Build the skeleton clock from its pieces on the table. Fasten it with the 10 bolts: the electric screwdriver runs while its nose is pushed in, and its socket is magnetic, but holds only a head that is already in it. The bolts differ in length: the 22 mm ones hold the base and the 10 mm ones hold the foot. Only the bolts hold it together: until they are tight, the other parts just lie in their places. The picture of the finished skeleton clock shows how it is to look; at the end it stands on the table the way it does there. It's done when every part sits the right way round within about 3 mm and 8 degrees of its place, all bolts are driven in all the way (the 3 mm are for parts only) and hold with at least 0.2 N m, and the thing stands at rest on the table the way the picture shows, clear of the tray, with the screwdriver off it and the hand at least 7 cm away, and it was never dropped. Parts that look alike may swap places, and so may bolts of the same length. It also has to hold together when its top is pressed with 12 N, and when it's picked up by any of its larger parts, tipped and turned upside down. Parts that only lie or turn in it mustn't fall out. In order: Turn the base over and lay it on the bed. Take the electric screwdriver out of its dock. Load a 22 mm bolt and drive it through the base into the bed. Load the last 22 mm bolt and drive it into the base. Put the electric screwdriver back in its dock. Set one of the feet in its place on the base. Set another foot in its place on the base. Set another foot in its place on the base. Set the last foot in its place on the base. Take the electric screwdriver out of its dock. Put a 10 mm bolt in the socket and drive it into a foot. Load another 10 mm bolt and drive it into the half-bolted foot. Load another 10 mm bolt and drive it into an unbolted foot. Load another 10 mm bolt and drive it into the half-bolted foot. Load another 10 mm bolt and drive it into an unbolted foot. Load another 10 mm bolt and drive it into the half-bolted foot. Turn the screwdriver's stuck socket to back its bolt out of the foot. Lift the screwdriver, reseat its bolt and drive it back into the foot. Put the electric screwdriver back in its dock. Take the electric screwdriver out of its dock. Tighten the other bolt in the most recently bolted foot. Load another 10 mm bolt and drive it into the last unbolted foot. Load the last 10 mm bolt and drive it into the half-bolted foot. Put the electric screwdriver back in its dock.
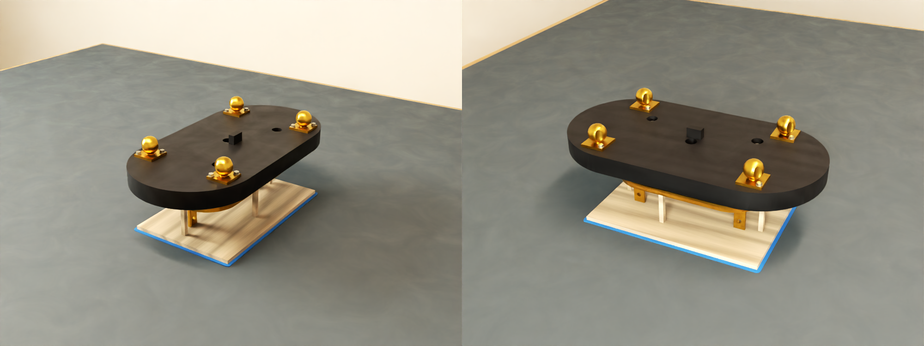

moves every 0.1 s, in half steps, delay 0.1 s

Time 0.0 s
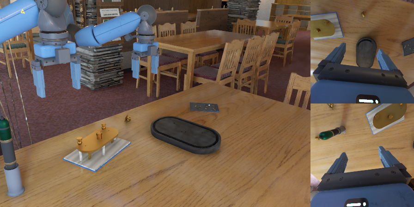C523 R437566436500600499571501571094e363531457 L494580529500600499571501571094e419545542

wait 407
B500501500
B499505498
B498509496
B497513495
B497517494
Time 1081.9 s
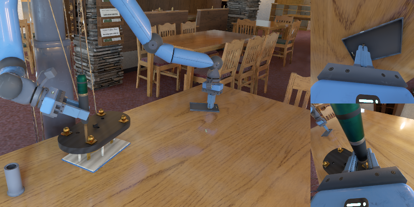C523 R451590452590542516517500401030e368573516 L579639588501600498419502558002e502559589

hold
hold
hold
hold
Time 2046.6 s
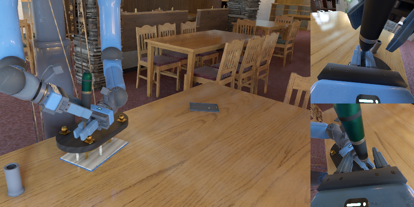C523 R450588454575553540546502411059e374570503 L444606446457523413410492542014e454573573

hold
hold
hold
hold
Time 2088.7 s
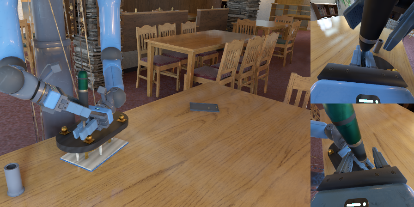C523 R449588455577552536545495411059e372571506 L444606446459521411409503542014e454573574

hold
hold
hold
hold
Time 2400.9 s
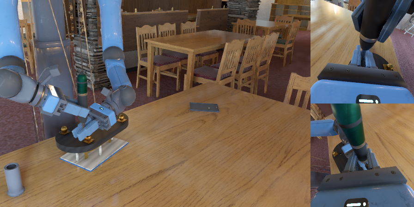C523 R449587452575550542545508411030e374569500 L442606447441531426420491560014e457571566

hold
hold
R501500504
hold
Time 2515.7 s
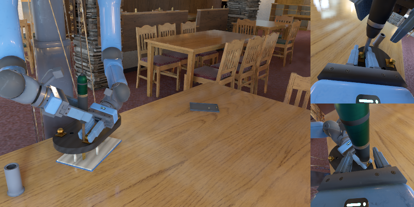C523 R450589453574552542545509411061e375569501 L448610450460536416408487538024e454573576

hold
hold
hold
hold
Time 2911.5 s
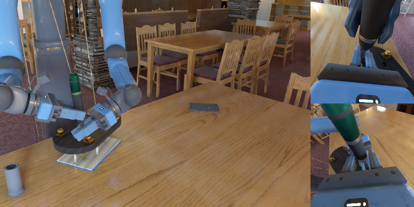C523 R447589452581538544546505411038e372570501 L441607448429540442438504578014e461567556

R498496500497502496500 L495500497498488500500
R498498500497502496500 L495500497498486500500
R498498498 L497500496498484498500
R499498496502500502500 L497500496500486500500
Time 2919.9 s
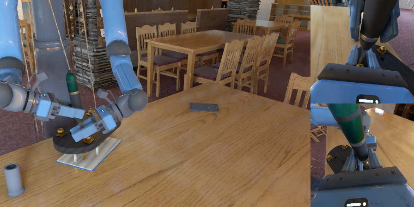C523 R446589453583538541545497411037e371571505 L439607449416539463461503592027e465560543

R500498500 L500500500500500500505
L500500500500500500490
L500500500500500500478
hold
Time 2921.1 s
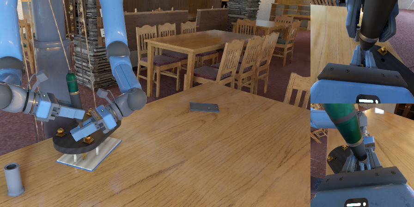C523 R446588452583537542545500411037e371571503 L439607449418539458456504590014e464562546

R502500498502500502500 L502500498500486500500
R502500498502500502500 L502498500500486500500
R504500497503500504500 L502498500502486500500
R506500497503500504500 L502498500500486500500
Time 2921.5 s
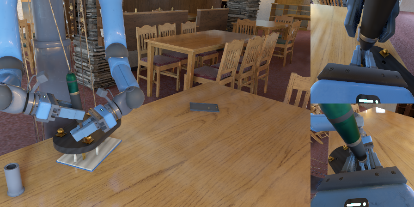C523 R446588452582537543546503411038e372570502 L439607448423539450447503585014e463565550

R508500497503500504500 L500498500500486500500
R508500497503500506500 L500498500500486500500
R504498499 L500498500500486500500
R502498500498502498500 L500498500500486500500
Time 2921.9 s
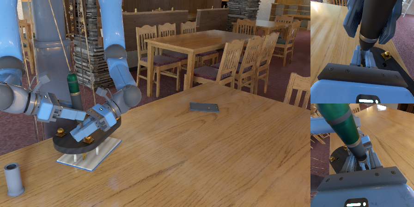C523 R447589451581539545546507412038e372569500 L440607447428540442438503579014e461567555

R500498502 L500498500498486500500
R498498502497502496500 L500498500498486500500
R500498500 L502498500500486502500
R502500498502500502500 L502498500502488502500
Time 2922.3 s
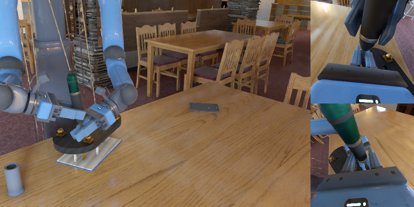C523 R447588452582537544546504411037e372570501 L441607447435539435430504572014e459569560

R504500497503500506500 L502500500502486502500
R504500497503500506500 L502498502500486502500
R502500498500500502500 L502500502500488500500
R500500498498500498500 L502500500500486500500
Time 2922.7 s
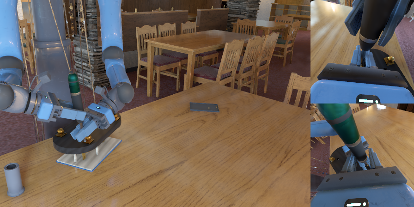C523 R447589451580539545546507411038e373569500 L441607446442539428423503564014e457570564

R498500500497502496500 L502500500500486500500
R496500501497502496500 L502500500502486502500
R500500500500500500500 L502502498502486502500
R504500497503500504500 L502502498502486502500
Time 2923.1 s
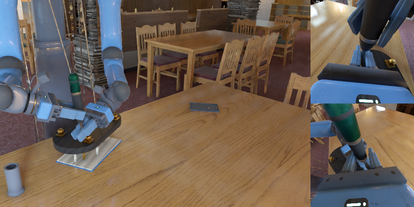C523 R447589451582538544546504411037e372570501 L442607446450539423417504556014e456571567

R506500497503500504500 L502502498502488502500
R506498497503500504500 L502502498502488500500
R502498498 L500502498502486500500
R500498498500502498500 L500500498500486500500
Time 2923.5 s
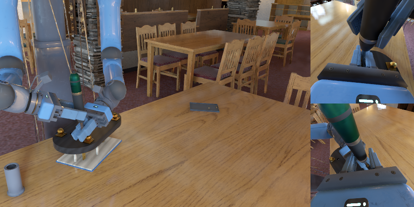C523 R447589452580539545546508412038e373569500 L443607445458539418412504547014e454572570

R498498498 L498500498500492502500
hold
L498500498502498502500
hold
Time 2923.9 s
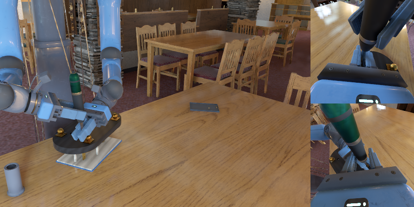C523 R447588452581539544545507411037e372569501 L443607445462539416410504542014e453572572

hold
hold
hold
L498500498500500500514
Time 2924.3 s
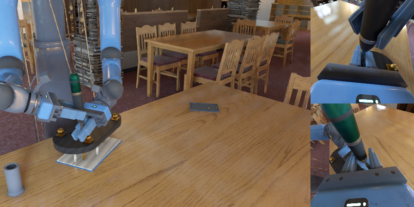C523 R447588451581539544545507411038e372569500 L443607445462539416410503543014e453572572

L498500498500500500510
hold
hold
hold
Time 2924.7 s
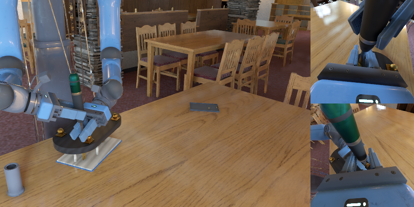C523 R447588451581539544545507411038e372569501 L443607445462539416410504543028e453572572

hold
hold
hold
R502498498500500500524 L498502500500506500500
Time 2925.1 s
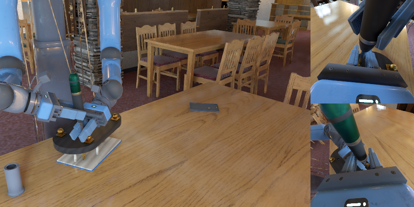C523 R447588452581539544545507411038e372569501 L443607445462539416410503543024e453572572

L494502503500518502500
R500500498498500500500 L494500503500528502500
R498500500496500499500 L494498503500532500500
R497502505495500497500 L495500505502532500500
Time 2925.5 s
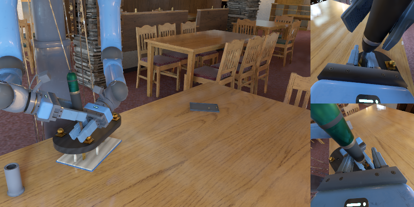C523 R447588451581539544546506411061e372569500 L442607445449539423417503556024e455572568

R497500507495500497500 L493498507502532502500
R499500506496500499500 L493498509500532502500
R499500506496500499500 L493500509500532500500
R499500506496500499500 L495500507502532500500
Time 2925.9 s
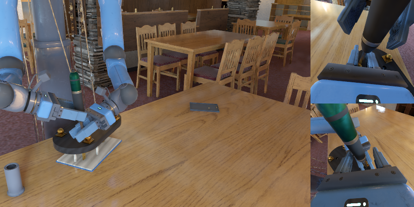C523 R447589452582539543546502411062e372570502 L440607447432539438433502574024e459569560

L495500507502532500500
L495500507502532500500
R500500500 L495500507502532500500
L497498507502526500500
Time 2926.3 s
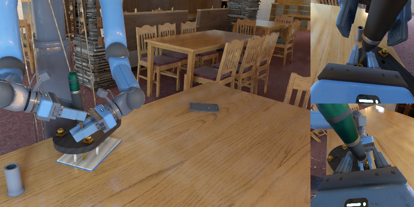C523 R447589453582539542546500411062e371570503 L439607448419539456453502588024e463564549

hold
L500500502500504500500
hold
hold
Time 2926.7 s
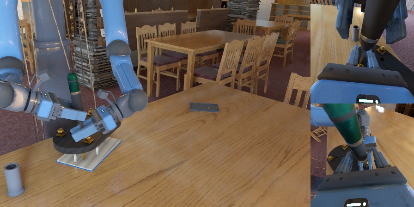C523 R447589453582539542546500411062e371570503 L439607449416539464461502592024e465560543

hold
hold
hold
hold
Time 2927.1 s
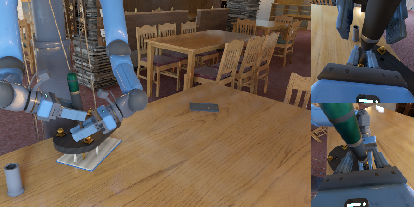C523 R447589453582539542546500411062e371570503 L439607449416539464461502592024e465560543

hold
hold
hold
hold
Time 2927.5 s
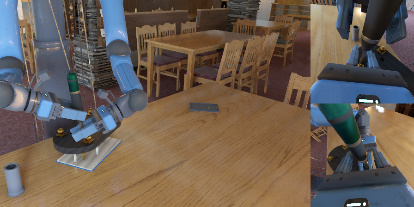C523 R447589453582539542546500411062e371570503 L439607449416539464461502592024e465560543

hold
hold
hold
hold
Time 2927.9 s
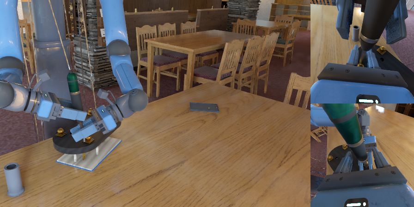C523 R447589453582539542546500411062e371570503 L439607449416539464461502592024e465560543

hold
hold
hold
hold
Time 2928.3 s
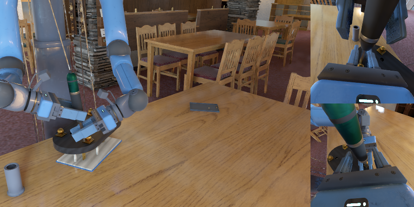C523 R447589453582539542546500411062e371570503 L439607449416539464461502592024e465560543

hold
hold
hold
hold
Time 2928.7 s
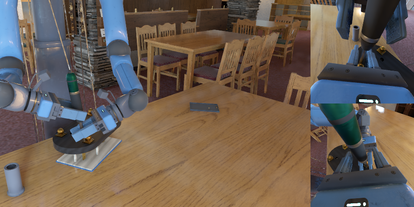C523 R447589453582539542546500411062e371570503 L439607449416539464461502592024e465560543

hold
hold
hold
hold
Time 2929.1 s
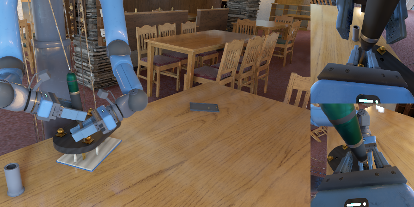C523 R447589453582539542546500411062e371570503 L439607449416539464461502592024e465560543

hold
hold
hold
R500500500500500500488 L500500500500500500503
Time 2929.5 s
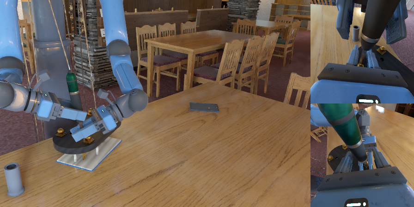C523 R447589453582539542546500411062e371570503 L439607449416539464461502592024e465560543

R498500502500500498500
R498500502498500498475 L500500502498500500500
R497498505496500499500
R497498505495500497500 L500500502498500500495
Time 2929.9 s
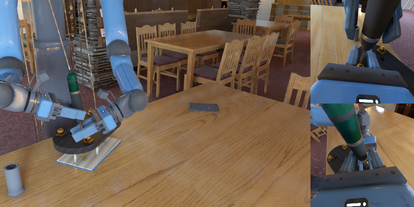C523 R446589453582539542546499411039e371571504 L439608449416539463461502592027e465560543

L500498500
hold
L500500500500500500478
hold
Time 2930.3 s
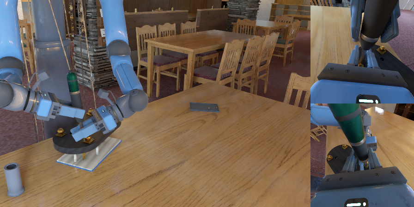C523 R446589454583539541546497411037e371571505 L439607449415539463461503592016e465560543

hold
hold
hold
R502498498502500502500 L500500498500496502500
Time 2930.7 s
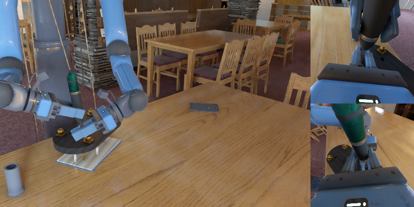C523 R446589454583539541546497411037e371571505 L439607449416539463461503592014e465560543

R503498493509500503500 L500500498500490502500
R503500491509500503500 L499500496500488500500
L500500498500486500500
L499500496500486502500
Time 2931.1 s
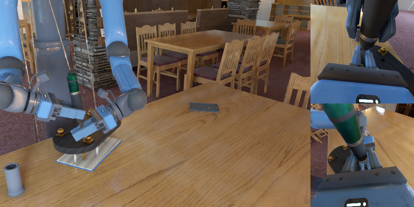C523 R447589452582538543546502411037e371570503 L439607449418539457455503589014e464562546

R498498498502500500500 L499500496500486502500
R500498498502500502500 L499500496500486500500
R504498497503500504500 L501500496500486500500
R506500497503500506500 L501500496500486500500
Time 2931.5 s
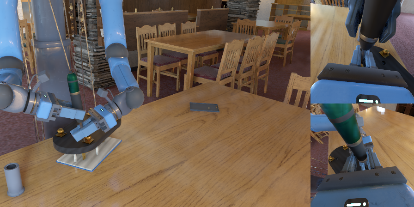C523 R447588452582538543546503411037e372570502 L440607448423539449445503584014e462565551

R504500497503500506500 L501498496500486502500
R504500497502500502500 L501498496500486500500
R502500500500500498500 L500500498500486500500
R500500502497500496500 L500498498500486500500
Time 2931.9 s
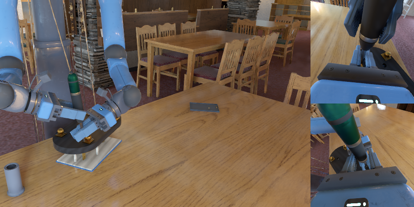C523 R447588452581539544546506411037e372570501 L440607447429539441437502577014e461567556

R498500502497500496500 L502498498500486500500
L502498498500486500500
R500498500500502502500 L504498499500486502500
R502498498503500504500 L504498497500486502500
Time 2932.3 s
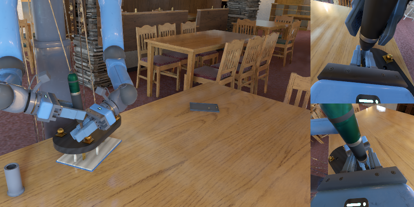C523 R447589452581539544546504411037e372570501 L441607446436539434429503570014e459569560

R504498497505500505500 L504498497500486502500
R504498497502500502500 L504498497500486502500
R502498500498500498500 L502498500500486500500
R498498500497500496500 L502498500500486500500
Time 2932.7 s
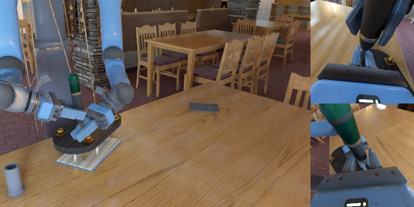C523 R447588451580540544546506411037e373569500 L441607446443538427422503563014e457570564

R496498503497502496500 L502498500500488502500
L504498499502488502500
R500500500502500502500 L504498499502486502500
R504500497503498504500 L504498499502486502500
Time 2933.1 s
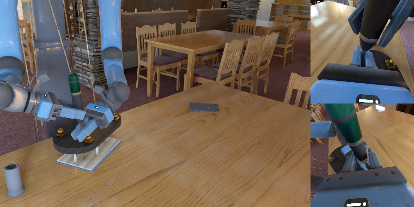C523 R447588452581539543545505411037e372570502 L442607446451538422416503555014e455571568

R506500497503500506500 L504498499502486502500
L504498499500486502500
R500500500500500498500 L502498500500486500500
L500498500500488500500
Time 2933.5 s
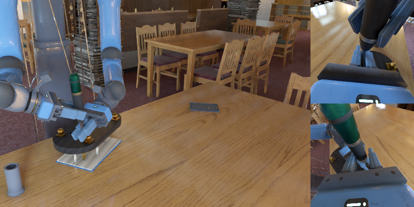C523 R447588451580540544546507411037e373569500 L443607445459538417411503546014e454572571

hold
hold
L498500502502500502500
hold
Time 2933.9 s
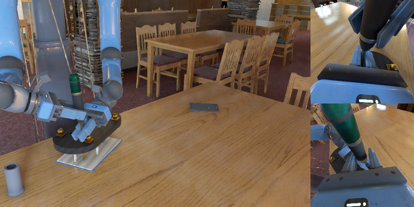C523 R447588451580539545546507411037e373569500 L443607445463538415409504542014e453573572

hold
hold
R500498500498500500500 L498500500500500502515
L498500500500500502510
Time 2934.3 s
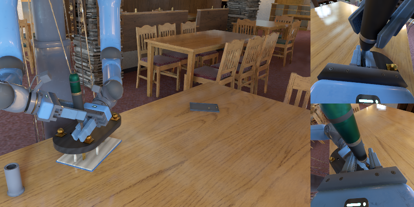C523 R447588451580539545546506411037e373569500 L443607445462538416409504542014e453573572

hold
L498500500
hold
hold
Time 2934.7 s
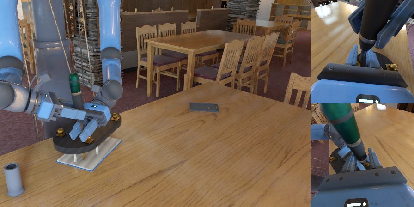C523 R447588452580540544546506411037e372569501 L443607445462538416409503542024e453573572

R502500500500500500525 L500500500502504502500
L496500503502514502500
L494502503500526500500
R500500500 L492500503500532500500
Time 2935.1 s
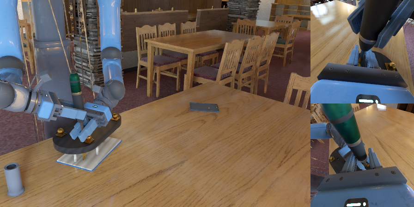C523 R447588452580540544546506411043e373569501 L442607446456539419413502549024e454572571

R499502504498502498500 L491498505500532502500
R499502506495502497500 L493500507500532500500
R499500506493500497500 L495498507502532500500
R499498504 L495498507502532500500
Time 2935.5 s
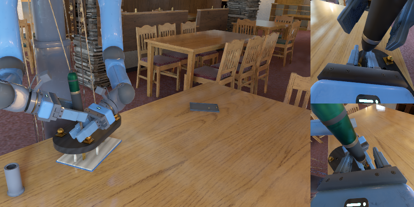C523 R447589452581539543545503411062e372570502 L441607447437538432427502568024e457570563

R499500504496500499500 L495500507500532500500
L495500505502532500500
L495500505502532500500
L495502507502532500500
